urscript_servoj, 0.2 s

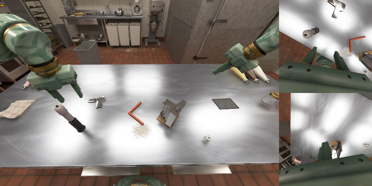R joints 113 68 -95 86 -98 87 35, 566 -390 311, 34 33 -88, -60 -65 -47, 0. L joints 119 63 -97 121 -115 116 42, 409 275 296, 0 -1 -100, 38 -93 0, 57. Torso joints 300. Base. Head 0 46. Camera 162 0 576, 69 0 -72, 0 -100 0
servoj([1.9677, 1.1831, -1.6593, 1.5015, -1.7146, 1.5133, 0.6141]) # right
rq_move(255) # right
servoj([2.0794, 1.0925, -1.6915, 2.1162, -2.0058, 2.0210, 0.7359]) # left
rq_move(122) # left
set_torso([0.300])
set_base([0.000, 0.000, 0.0000])
set_head([-0.0005, 0.8069])

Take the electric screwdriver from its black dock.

servoj([1.9680, 1.1829, -1.6595, 1.5014, -1.7155, 1.5134, 0.6145]) # right
servoj([2.1311, 1.2339, -1.7412, 2.1047, -2.0554, 2.0791, 0.5166]) # left
rq_move(130) # left
set_head([-0.0018, 0.8077])
